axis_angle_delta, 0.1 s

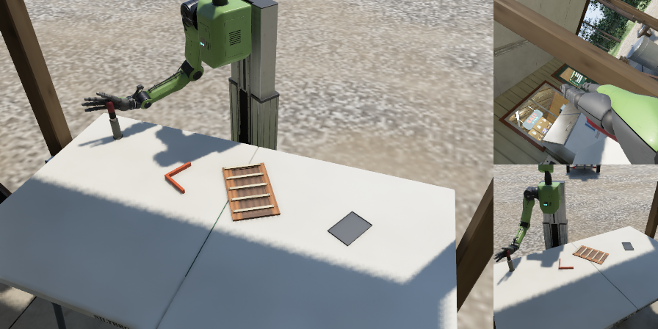R 535 -236 196, 71 68 15, 67 -73 11, 48, tips 69 88 86, 34 144 96, 6 157 98, -23 147 94. Base. Camera 930 1399 1197, -44 -62 -65, -81 59 -1

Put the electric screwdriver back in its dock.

position: -0.3 -0.9 0.0; rotation: 0.46 -0.32 0.83 0.9; gripper: 4.9; thumb: 0.0 0.0 0.0; index: 0.0 0.2 -0.3; middle: 0.0 0.0 0.0; ring: 0.0 0.0 0.0
base: 0.0 0.0 0.0
